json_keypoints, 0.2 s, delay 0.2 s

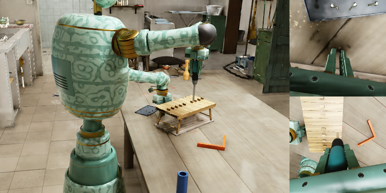R 448 -292 1083, 0 -1 -100, 23 -97 1, 31. L 438 -78 781, 0 -7 -100, 100 -8 0, 10. Base. Camera -816 -1275 1507, 64 69 -34, 74 -67 2
{"right": {"points": [448.0, -291.1, 1202.7, 442.3, -267.0, 1082.6, 453.9, -316.7, 1082.9]}, "left": {"points": [438.7, -69.9, 900.8, 453.0, -78.9, 781.1, 423.4, -76.6, 781.1]}, "base": [0.0, 0.0, 0.000]}

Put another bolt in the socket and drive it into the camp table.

{"right": {"points": [447.8, -290.9, 1203.6, 445.6, -282.0, 1083.5, 450.2, -301.5, 1083.7]}, "left": {"points": [439.1, -70.0, 900.5, 454.6, -79.2, 780.8, 422.6, -76.7, 780.8]}}
